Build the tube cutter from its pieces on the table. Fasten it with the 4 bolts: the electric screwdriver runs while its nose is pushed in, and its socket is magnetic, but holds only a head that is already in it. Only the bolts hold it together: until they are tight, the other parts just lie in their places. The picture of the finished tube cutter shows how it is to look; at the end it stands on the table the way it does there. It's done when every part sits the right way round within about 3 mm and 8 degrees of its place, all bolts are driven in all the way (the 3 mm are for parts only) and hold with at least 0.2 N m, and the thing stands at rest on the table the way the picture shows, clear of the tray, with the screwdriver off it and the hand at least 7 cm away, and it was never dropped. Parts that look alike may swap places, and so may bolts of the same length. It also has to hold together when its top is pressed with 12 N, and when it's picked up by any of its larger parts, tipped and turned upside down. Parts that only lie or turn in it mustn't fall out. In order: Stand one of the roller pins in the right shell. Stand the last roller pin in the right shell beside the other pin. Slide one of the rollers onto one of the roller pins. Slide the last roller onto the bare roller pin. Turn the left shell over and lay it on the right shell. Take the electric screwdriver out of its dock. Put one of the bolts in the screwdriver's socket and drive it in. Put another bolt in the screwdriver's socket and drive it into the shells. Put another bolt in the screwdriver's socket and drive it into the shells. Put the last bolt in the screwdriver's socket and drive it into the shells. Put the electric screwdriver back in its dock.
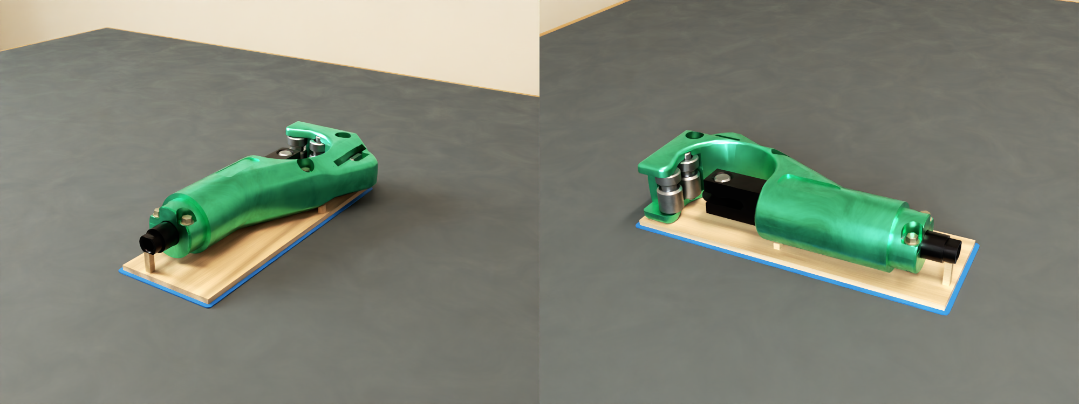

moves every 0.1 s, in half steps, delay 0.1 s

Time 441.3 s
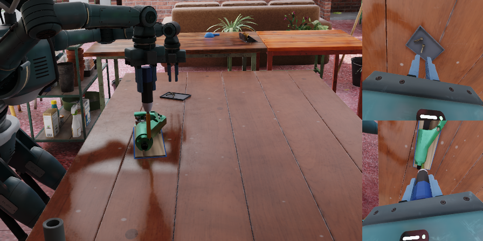C521 R467607583499600499587501549031e411546538 L487639729501600501600499500016e416590752

hold
hold
hold
hold
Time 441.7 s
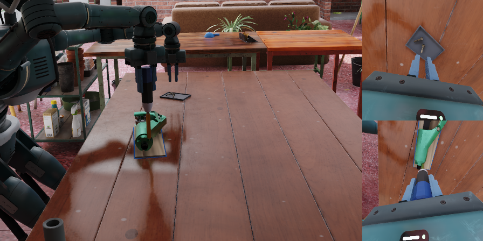C521 R467607583499600499587501549031e411546538 L487639729501600501600499500016e416590752

hold
R501514498
hold
hold
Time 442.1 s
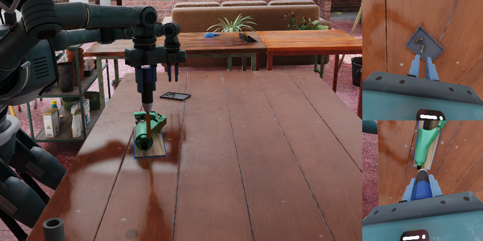C521 R467608583499600499587501549031e411546538 L487639729501600501600499500016e416590752

hold
hold
hold
R501514498
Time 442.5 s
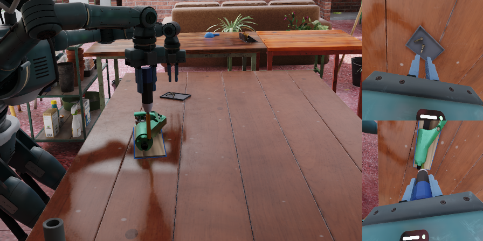C521 R468608583499600499587501549031e411546537 L487639729501600501600499500016e416590752

hold
hold
hold
hold
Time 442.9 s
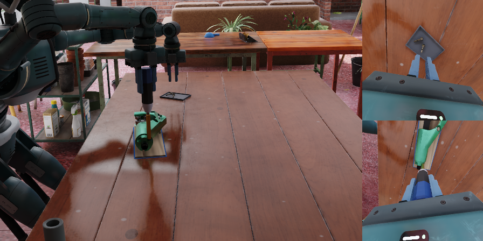C521 R468608583499600500587501549031e411546537 L487639729501600501600499500016e416590752

R500514500
hold
hold
R501514498
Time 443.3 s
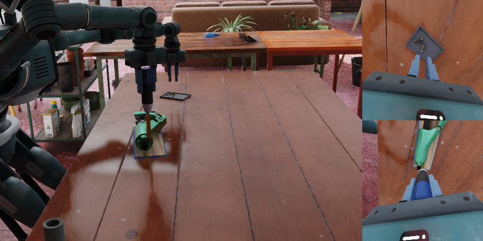C521 R467608583499600499587501549031e411546537 L487639729501600501600499500016e416590752

hold
hold
hold
hold
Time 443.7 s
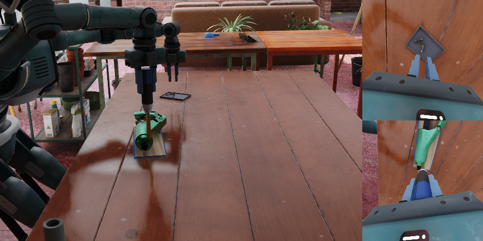C521 R467608583499600499587501549031e411546537 L487639729501600501600499500016e416590752

R501514498
hold
hold
R501514498
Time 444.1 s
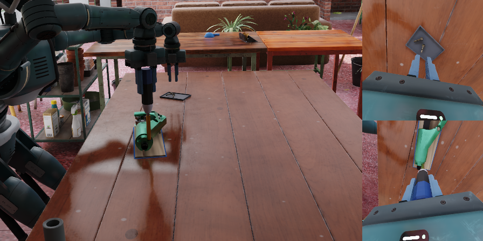C521 R467608583499600500587501549031e411546537 L487639729501600501600499500016e416590752

hold
hold
R500514500
hold
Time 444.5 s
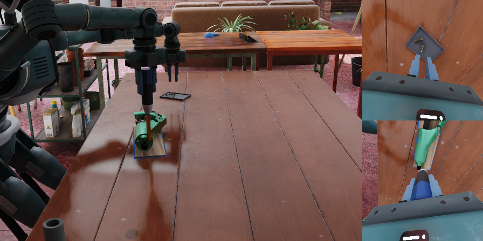C521 R467609583499600500587501549031e411547537 L487639729501600501600499500016e416590752

hold
R501514498
hold
hold
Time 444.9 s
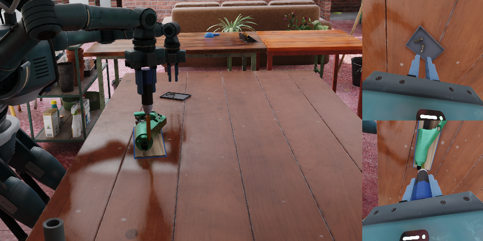C521 R467609583499600499587501550031e411547537 L487639729501600501600499500016e416590752

hold
hold
hold
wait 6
Re549662451
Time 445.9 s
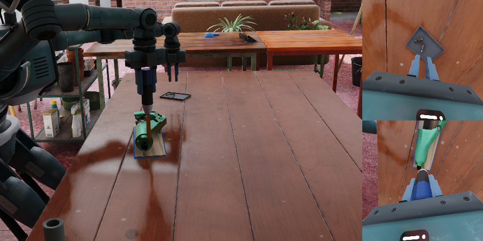C521 R467609583499600499587501549031e411547537 L487639729501600501600499500016e416590752

Le500494500
R502510492
R502502487
R502488496
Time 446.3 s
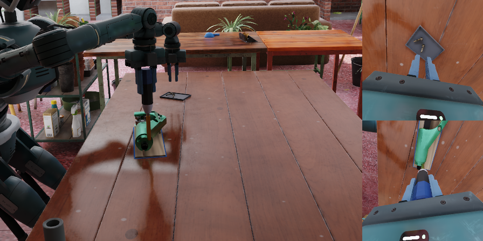C521 R467609583499600499587501550031e417563532 L488639729500600501600500500016e416589752

R501472503
R501454503
R499442502
R499452502
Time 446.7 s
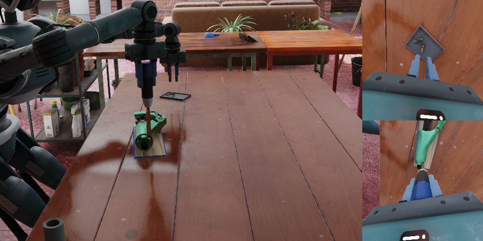C521 R468602583499600500587501549031e417563532 L488639729500600501600500500016e416589752

R502470501
hold
hold
hold
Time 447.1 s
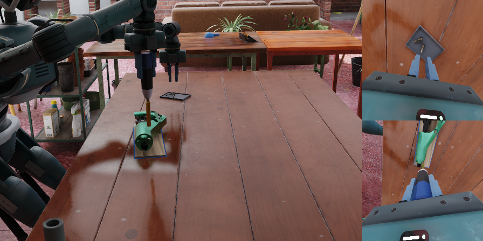C521 R468597583499600500587501550031e417561534 L488639729500600501600500500016e416589752

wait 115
L500502500
L500508500
L500518500500502500500
L497532501500504500500
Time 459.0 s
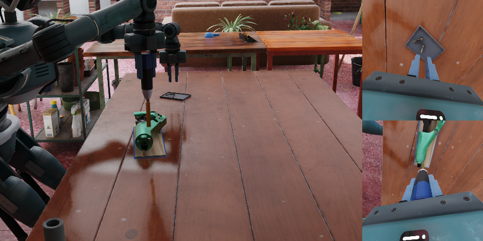C521 R468597583499600500587501549031e417561534 L488640729500600501600500500016e416589752

L497544501500506500500
L496550503500506500500
L497548501500504500500
L498542499500504500500
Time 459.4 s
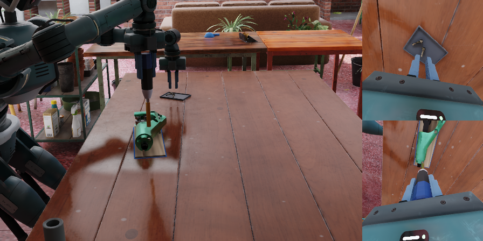C521 R468597583499600500587501550031e417561534 L487648729500600501600500496016e415592752

L500534500
L503524499
L501516498
L500510500
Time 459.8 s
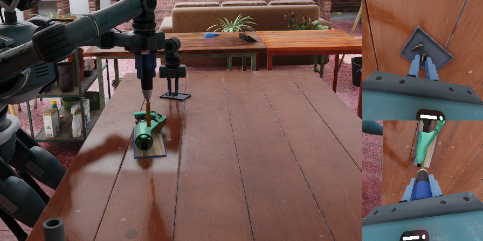C521 R468597583499600500587501550031e417561534 L487656729500600501600500495016e416595752

hold
hold
hold
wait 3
L500502500
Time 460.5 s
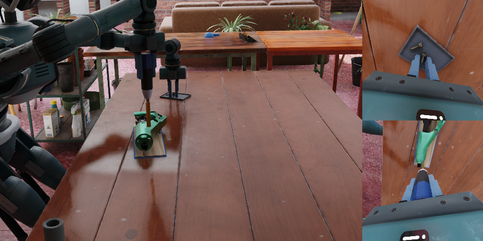C521 R468597583499600500587501549031e417561534 L487657729500600501600500495016e415596752

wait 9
L500502500500500500484
hold
hold
hold
hold
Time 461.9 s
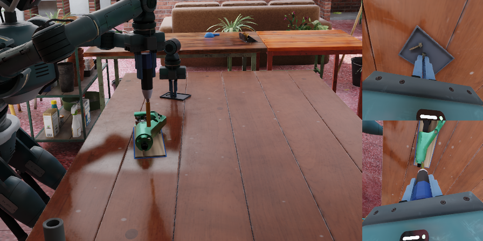C521 R468597583499600500587501549031e417561534 L487657729500600501600500495004e416596752

hold
R499498502
R494496508 L500494500
R486496518 L500484500
R475496532 L499470497500504500500
R463498546 L496464494503508499500
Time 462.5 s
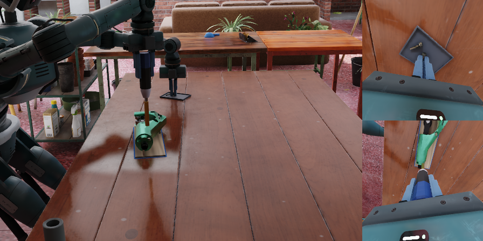C521 R466597586499600500587501549031e417560534 L487655729500600501600500494004e415595752

R452498563 L495464488507514499500
R444498575 L494468481509520500500
R439498581 L493476474512528499500e506482496
R437496585 L493486470513532497500
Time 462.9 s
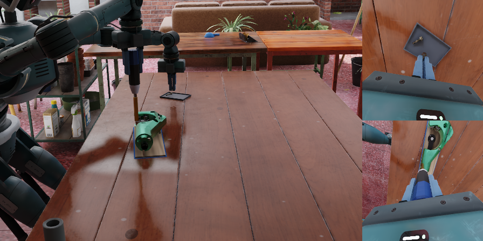C521 R456597599500600499587501549031e419559537 L486648726501600506598500483004e416593752

R436494591 L493494470513534496500
R436492591 L495496470513536496500
R439494586 L497496471514536494500
R443496577 L499498470514536494500
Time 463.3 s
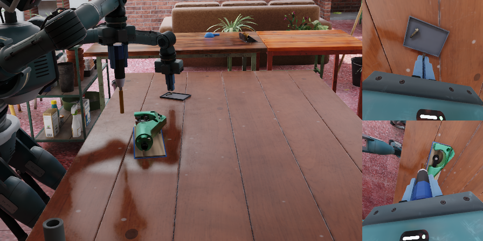C521 R442596618500600499587501549031e422554546 L485646720507599515591500458004e417591751

R449496566 L498498468513534491500
R457496554e502478541 L498498468513534491500
R469496538 L498496468512536490500
R482498527 L499496466510536489500e500492500
